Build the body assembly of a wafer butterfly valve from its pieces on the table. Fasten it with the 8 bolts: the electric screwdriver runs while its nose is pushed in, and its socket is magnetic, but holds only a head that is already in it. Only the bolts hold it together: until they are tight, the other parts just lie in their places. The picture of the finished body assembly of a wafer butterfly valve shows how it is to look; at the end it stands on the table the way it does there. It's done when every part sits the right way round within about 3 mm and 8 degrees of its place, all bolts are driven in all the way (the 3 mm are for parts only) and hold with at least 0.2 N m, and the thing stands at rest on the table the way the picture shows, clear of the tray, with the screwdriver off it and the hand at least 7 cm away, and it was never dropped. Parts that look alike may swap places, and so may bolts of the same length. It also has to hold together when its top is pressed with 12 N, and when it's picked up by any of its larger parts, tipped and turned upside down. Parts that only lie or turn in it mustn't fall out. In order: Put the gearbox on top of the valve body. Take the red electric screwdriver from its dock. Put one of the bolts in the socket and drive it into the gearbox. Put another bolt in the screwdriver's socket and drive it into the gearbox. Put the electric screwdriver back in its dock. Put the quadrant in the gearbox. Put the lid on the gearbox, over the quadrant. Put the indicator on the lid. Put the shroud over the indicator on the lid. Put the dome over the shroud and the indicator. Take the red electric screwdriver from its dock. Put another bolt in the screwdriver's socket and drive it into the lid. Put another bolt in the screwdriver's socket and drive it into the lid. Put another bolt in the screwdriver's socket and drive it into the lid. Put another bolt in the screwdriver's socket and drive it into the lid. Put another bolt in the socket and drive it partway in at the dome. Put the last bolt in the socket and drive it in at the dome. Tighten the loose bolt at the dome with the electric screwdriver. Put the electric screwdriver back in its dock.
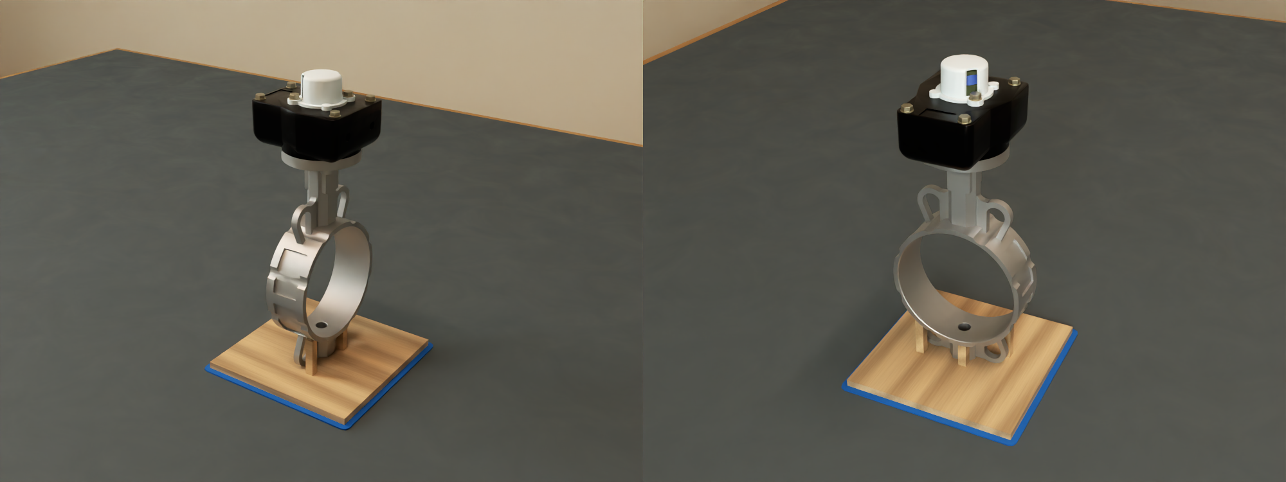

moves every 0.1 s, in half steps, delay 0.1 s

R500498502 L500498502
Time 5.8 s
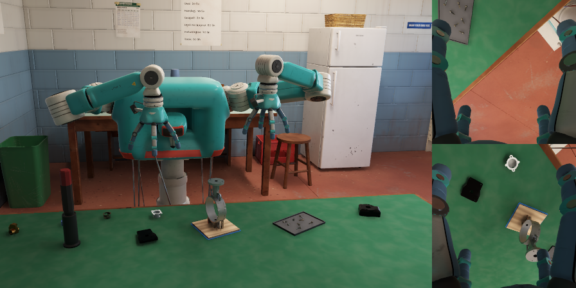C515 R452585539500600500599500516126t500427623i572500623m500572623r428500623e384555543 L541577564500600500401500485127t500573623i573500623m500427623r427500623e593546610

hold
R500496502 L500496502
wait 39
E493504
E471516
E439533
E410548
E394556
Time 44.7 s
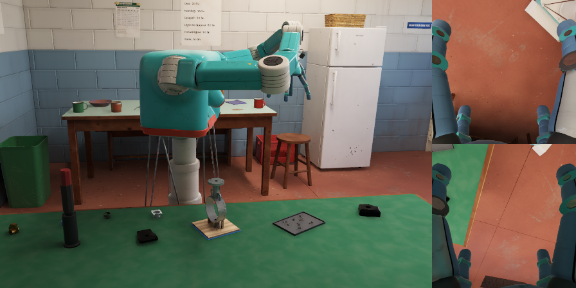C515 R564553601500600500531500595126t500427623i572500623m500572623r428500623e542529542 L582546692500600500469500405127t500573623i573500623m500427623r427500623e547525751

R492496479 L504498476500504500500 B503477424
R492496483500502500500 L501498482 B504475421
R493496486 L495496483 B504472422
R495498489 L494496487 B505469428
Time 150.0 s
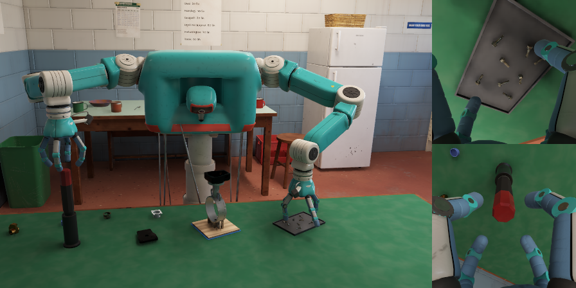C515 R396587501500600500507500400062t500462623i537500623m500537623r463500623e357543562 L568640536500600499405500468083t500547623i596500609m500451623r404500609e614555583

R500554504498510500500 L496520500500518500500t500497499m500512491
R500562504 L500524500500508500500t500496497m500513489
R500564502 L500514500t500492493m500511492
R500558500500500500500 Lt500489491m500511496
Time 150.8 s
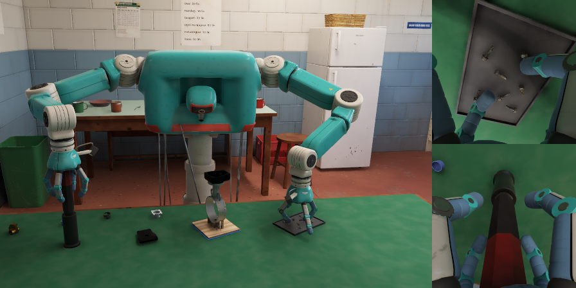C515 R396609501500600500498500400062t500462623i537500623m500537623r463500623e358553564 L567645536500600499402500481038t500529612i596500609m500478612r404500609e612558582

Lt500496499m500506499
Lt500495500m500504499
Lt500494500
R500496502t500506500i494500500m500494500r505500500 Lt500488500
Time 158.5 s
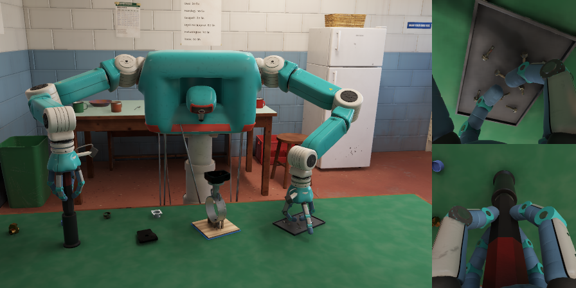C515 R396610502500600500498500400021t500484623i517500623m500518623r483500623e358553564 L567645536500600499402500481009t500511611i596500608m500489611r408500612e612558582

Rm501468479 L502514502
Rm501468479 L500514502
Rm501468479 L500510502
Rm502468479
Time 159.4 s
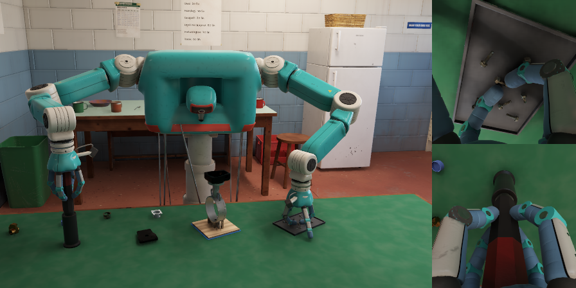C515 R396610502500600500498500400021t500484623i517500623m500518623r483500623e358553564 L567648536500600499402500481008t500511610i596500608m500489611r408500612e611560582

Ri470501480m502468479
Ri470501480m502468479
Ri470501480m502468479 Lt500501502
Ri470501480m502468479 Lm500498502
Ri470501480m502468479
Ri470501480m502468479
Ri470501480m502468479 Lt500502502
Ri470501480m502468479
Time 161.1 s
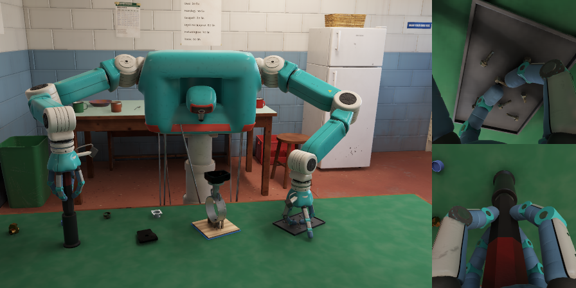C515 R396610502500600500498500400021t500484623i517500623m500518623r483500623e358553564 L567648536500600499402500481009t500511611i596500608m500489611r408500612e611560582

Ri470501480m502468479r530501480 Lt500496501m500504501
Ri470501480m502468479r530501480 Lt500495500m500505500
Ri470501480m502468479r530501479 Lt500495500m500505500
Ri470501480m502468479r530501479 Lt500499499m500502499
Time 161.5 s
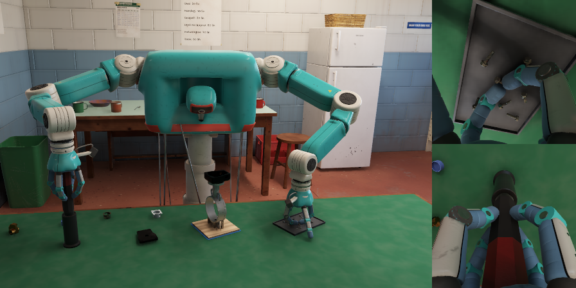C515 R396610502500600500498500400021t500484623i517500623m500518623r483500623e358553564 L567648536500600499402500481000t500506611i596500608m500493611r408500612e611560582

Ri470501480m502468479r530501479 L500500504t500497498i498500502m500505497r497500498
Ri470501480m502468479r530501479 Li497500503m500505496r499500499
Ri470501480m502468479r530501479 Li496500503m500505497
Ri470501480m502468479r530501479 Li495500504r501500501
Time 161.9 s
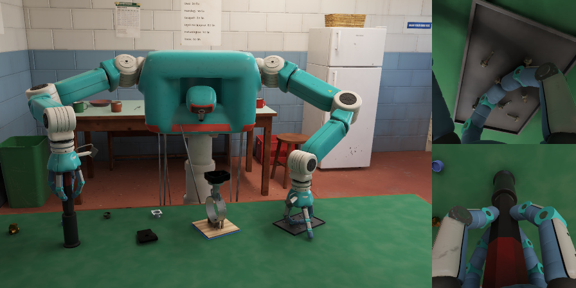C515 R396610502500600500498500400021t500484623i517500623m500518623r483500623e358553564 L567648536500600499402500481000t500506610i594500611m500494610r407500611e611560582

Ri470501480m502468479r530501479 Li495500504r503500503
Ri470501480m502468479r530501479 Li496500503r504500503
Ri470501480m502468479r530501479 L500492502r502500501
Ri470501480m502468479r530501479 L500484502r501500500
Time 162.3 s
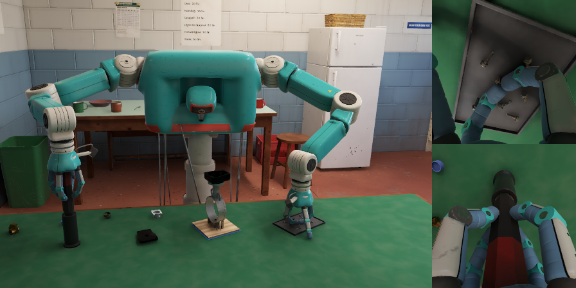C515 R396610502500600500498500400021t500484623i517500623m500518623r483500623e358553564 L567648536500600499402500481000t500506610i589500614m500494611r410500614e611560582

Ri470501480m502468478r530501479 L500480502t500496498i498500501r502500501
Ri470501480m502468478r530501479 L498480502t500496497i498500501m500506495r504500503
Ri470501480m502468479r530501479 L500486500t500495497i497500502m500507495
Ri470501480m502468479r530501479 L500492500t500495496i497500502m500508494r504500503
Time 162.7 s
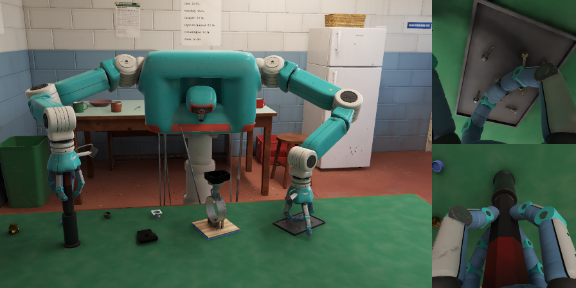C515 R396610502500600500498500400021t500484623i517500623m500518623r483500623e358553564 L567645536500600499402500481000t500505611i587500615m500494611r412500615e612558582

Ri470501480m502468479r530501479 Lt500494496i497500502m500509493r505500503
Ri470501480m502468478r530501479 L500496502t500494495i496500503m500510492
Rt501521487i470501480m503468478r530501479 Lt500493495i495500503m500511492r504500502
Rt501521487i470501480m503468478r530501479 Lt500493494i495500503m500512491r505500503
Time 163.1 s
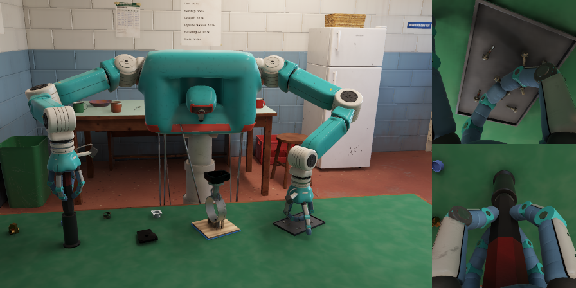C515 R396610502500600500498500400021t500484623i517500623m500518623r483500623e358553564 L567645536500600499402500481000t500505611i583500618m500494611r417500618e612558582

Rt501521487i470501480m503468479r530501479 Lm500512490r505500503
Rt501521487i470501480m503468479r530501479 Li496500502m500513490r505500503
Rt501521487i470501480m503468479r530501479 Lt500492494
Rt501521487i470501480m503468478r530501479 Li497500501
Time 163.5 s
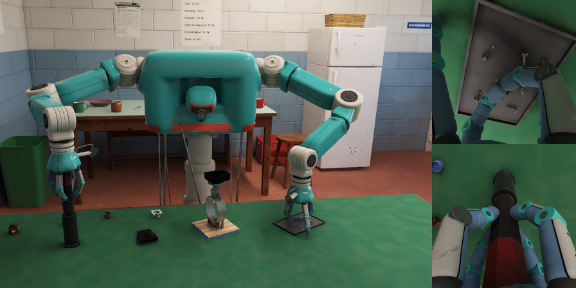C515 R396610502500600500498500400021t500484623i517500623m500518623r483500623e358553564 L567645536500600499402500481000t500505611i579500621m500495611r422500621e612558582

Rt501521487i470501480m503468478r530501479 Li497500501m500512490
Rt501521487i470501480m503468478r530501479 Lr501500500
Rt501521487i470501480m503468479r530501479
Rt501521487i470501480m503468479r530501479 Lr501500500
Rt501521487i470501480m503468479r530501479
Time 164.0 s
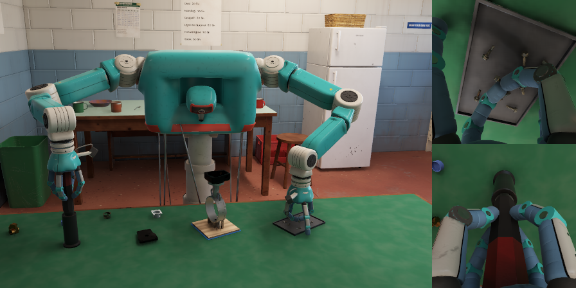C515 R396610502500600500498500400021t500484623i517500623m500518623r483500623e358553564 L567645536500600499402500481000t500505611i575500622m500495611r424500622e612558582

Rt501521487i470501480m503468478r530501479 Lt500495496i501500500m500509493
Rt501521487i470501480m503468478r530501479 Lt500498498i504500498m500505496r496500498
Rt501521487i470501480m503468478r530501479 Li507500497r493500497
Rt501521487i470501480m503468479r530501479 Li508500496r491500496
Rt501521487i470501480m503468479r530501479 Li507500496r493500496
Rt501521487i470501480m503468478r530501479 Lt500497498i505500497m500506496r495500497
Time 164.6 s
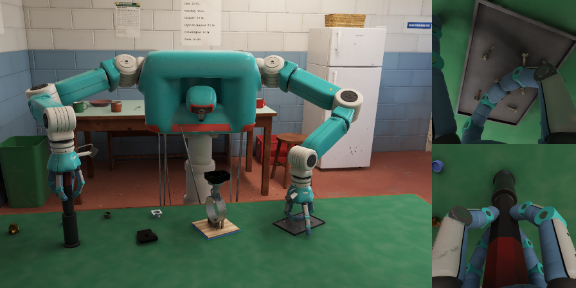C515 R396610502500600500498500400021t500484623i517500623m500518623r483500623e358553564 L567645536500600499402500481000t500505611i582500619m500495611r417500618e612558582

Rt501521487i470501480m503468478r530501479 Li504500498r497500497
Rt501521487i470501480m503468478r530501479 Li503500498
Rt501521487i470501480m503468478r530501479 Lm500505496
Rt501521487i470501480m503468478r530501479 Li503500497
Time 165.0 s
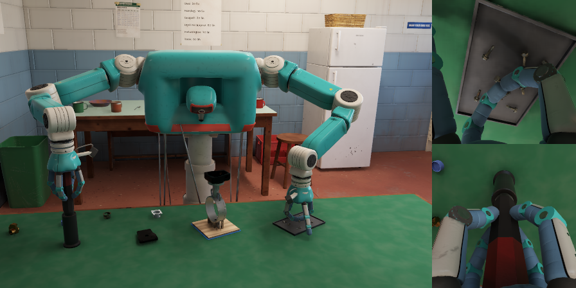C515 R396610502500600500498500400021t500484623i517500623m500518623r483500623e358553564 L567645536500600499402500481000t500505611i588500616m500495611r414500616e612558582

Rt501521487i470501480m503468478r530501479
Rt501521487i470501480m503468478r530501479
Rt501521487i470501480m503468478r530501479
Rt501521487i470501480m503468478r530501479
Rt501521487i470501480m503468478r530501479
Rt501521487i470501480m503468478r530501479
Rt501521487i470501480m503468478r530501479
Rt501521487i470501480m503468478r530501479
Rt501521487i470501480m503468478r530501479
Rt501521487i470501480m503468478r530501479
Rt501521487i470501480m503468478r530501479
Rt501521487i470501480m503468478r530501479
Ri470501480m503468479r530501480
Ri470501480m503468479r529501480
Ri470501480m503468479r530501480
Ri470501480m503468479r530501480
Ri470501480m503468479r530501480
Ri470501480m503468479r530501480
Ri470501480m503468479r529501480
Ri470501480m503468479r529501480
Rt501521488i470501480m503468479r529501480
R500490502t501521488i470501480m503468479r529501480 L500490502
R500468502i470501480m503468479r529501480 L500470502498502500500
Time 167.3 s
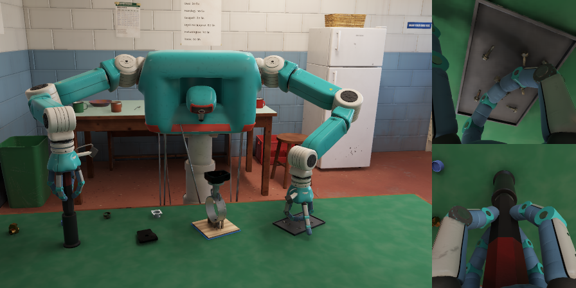C515 R396610502500600500498500400021t500484623i517500623m500518623r483500623e358553564 L567645536500600499402500481000t500504610i587500616m500496611r413500615e612558582

R502442500t501521487i470501480m503468478r529501479 L502448504496504502500
R502420502t501521487i469501480m503468479r529501480e493460493 L509432511492510503500e531452517
R502412504t501521487i469501480m503468479r529501480 L519428514488518505500
R498406504t501521487i469501480m503468479r529501480 L523436516484522505500
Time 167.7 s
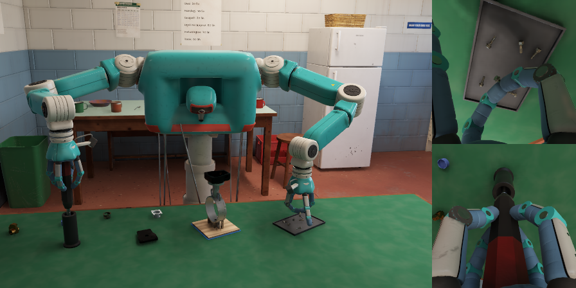C515 R396598501500600500498500400021t500484623i517500623m500518623r483500622e357546563 L568634537499600495401498487000t500504610i587500616m500496611r413500615e618549586

R500404502t501521487i469501479m503468478r529501480 L523448516482522504500
R510404503502500496500t501521487i469501479m503468478r529501480 L523454518481522506500t500497498m500505496
R528406502507498493500t501521487i469501479m503468478r529501480e516460479 L523454518481522506500t500496497m500506495r501500501
R556422503511496487500t501521487i469501479m503468478r529501480e527458470 L523456518484522505500i503500498m500507495
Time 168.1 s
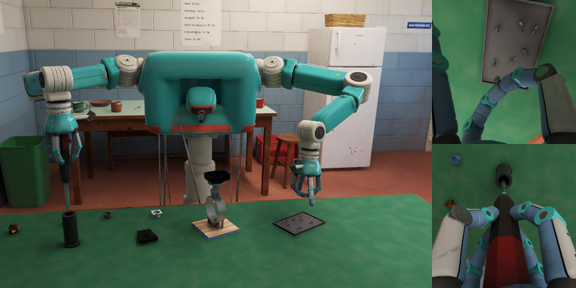C515 R397581502501600501498501400021t500484623i517500623m500518623r483500622e357540562 L572625539494598483400494502000t500504610i587500616m500496611r413500615e624542594

R582440505514496483500t501521487i469501479m503468478r529501480e535460465 L523458516484524505500t500495496i502500498m500508494r502500502
R596460508516494479500t501521487i469501479m503468478r529501480e539474463 L521460516483524507500i501500499m500509493r503500502
R599470511516494477500t501521487i469501479m503468478r529501480 L519460516481522506500t500494496m500510493r504500503
R599482513518494477500t501521487i469501479m503468478r529501480 L515460513481522506500t500493495i496500503m500510492r506500503
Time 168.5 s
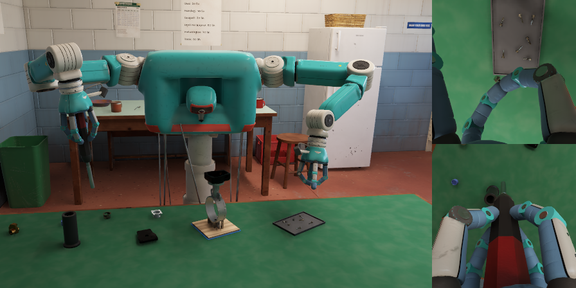C515 R412568503513599510502510401021t500484623i517500623m500518623r483500622e364532555 L577616542486595473402492520000t500504610i588500615m500496611r414500616e629533605

R599486511516494477500t501521487i469501479m503468478r529501480 L509460509482522504500i494500504m500511491r506500503
R601494513518494477500t501521487i469501479m504468478r529501480 L503466510484522505500t500492494m500512490
R601494513518492475500t501521487i469501479m504468478r529501480 L497466510483522507500i498500501r504500502
R597492510518492475500t501521487i469501479m504468478r529501480 L493468509483522507500i498500501r503500502e502468526
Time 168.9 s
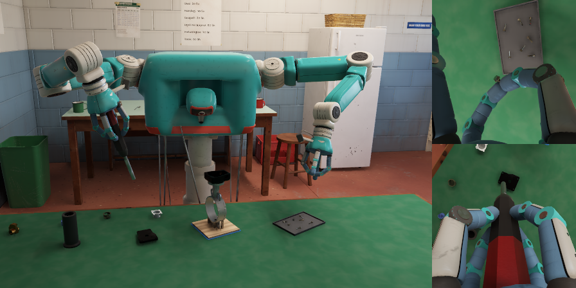C515 R434566505528593524509522403021t500484623i517500623m500518623r483500622e375536547 L579608545478590463407492537000t500504611i583500618m500496611r421500620e630526615

R596494508516494475500t501521487i469501479m504468478r529501480 L487470509481524506500t500492493i498500501m500513489r503500502
R600494509516494477500t501521487i469501479m504468478r529501480 L481474508482524504500i497500502
R603498513518494477500t501521487i469501479m504468478r529501480 L477478508484522505500
R605496511518494477500t501521487i469501479m504468478r529501480 L471478506481522506500i498500501
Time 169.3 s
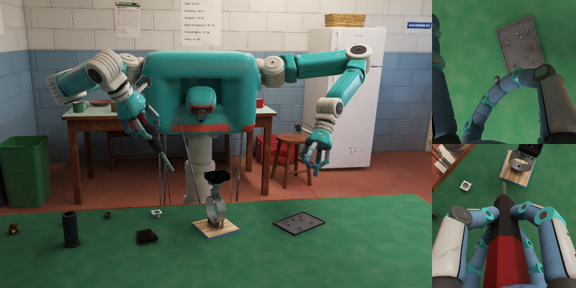C515 R456566507542583538519533407021t500484623i517500623m500518623r483500622e389540541 L576603546467584457416494553000t500504611i581500619m500496611r424500622e630521620

R603502511516494477500t501521487i469501479m504468478r529501480 L466482503481522506500i499500500r501500500
R603500511516494475500t501521487i469501479m504468478r529501480 L460484503481522506500
R606498509518494475500t501521488i469501479m504468479r529501481 L456486502483522507500i499500500
R604496507518494477500t501521488i469501479m504468479r529501481 L454486502484522505500i498500501
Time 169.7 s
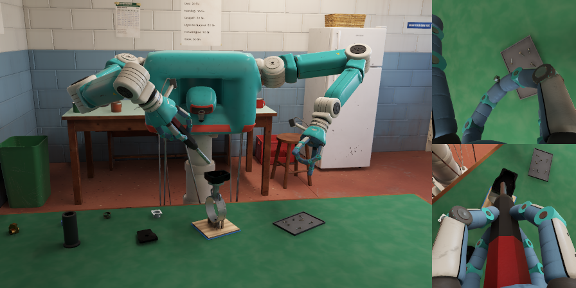C515 R479566510553569550530540413021t500484623i517500623m500518623r483500622e406545538 L568599546456576452426499567000t500504611i579500620m500496611r425500622e631521621

R596498508516494479500t501521488i469501479m504468479r529501481 L450488500482524504500i497500501
R573498510512496483500t501521487i469501478m504468478r529501480 L448488500481524506500i497500501
R549496508507498487500t501521487i469501478m504468478r529501480 L450486500481522506500
R524496504t501521487i469501478m504468478r529501480 L450486500481522506500
